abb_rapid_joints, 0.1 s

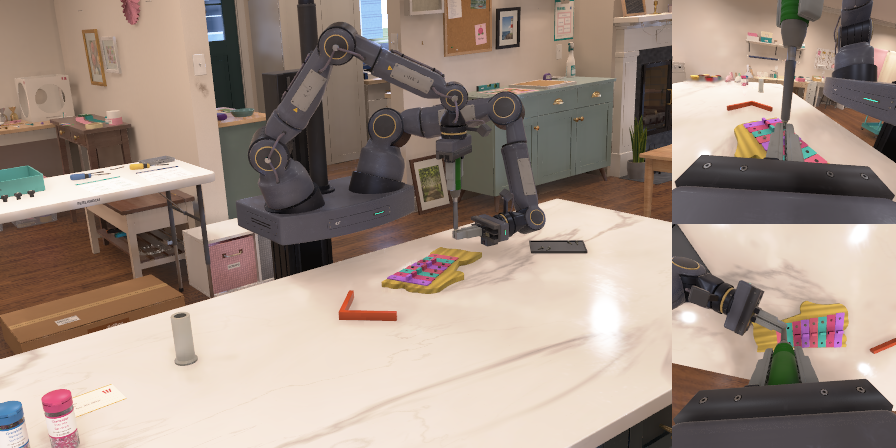R joints -52 52 -8 80 -8 63 30, 404 140 988, -1 -1 -100, 35 -94 0, 29. L joints 34 70 4 84 39 86 25, 406 147 851, -20 -98 -1, -98 20 0, 3. Torso joints 540. Base. Camera 1759 -1112 1434, -80 52 -28, 56 83 -7
T_ROB_R: MoveAbsJ [-51.7,52.5,-8.3,80.0,-8.1,62.8,29.7], vmax, fine, tool0;
T_ROB_R: g_MoveTo 29.1;
T_ROB_L: MoveAbsJ [34.1,70.4,4.5,83.9,39.3,86.4,25.0], vmax, fine, tool0;
T_ROB_L: g_MoveTo 2.5;
Set_torso [539.7];
Set_base [0.0,0.0,0.0];

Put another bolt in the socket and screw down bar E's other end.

T_ROB_R: MoveAbsJ [-51.6,52.5,-8.2,80.2,-7.9,61.9,29.7], vmax, fine, tool0;
T_ROB_R: g_MoveTo 0.0;
T_ROB_L: MoveAbsJ [34.0,70.3,4.5,84.2,39.4,86.3,25.1], vmax, fine, tool0;
T_ROB_L: g_MoveTo 0.0;
Set_base [0.0,-0.1,0.0];
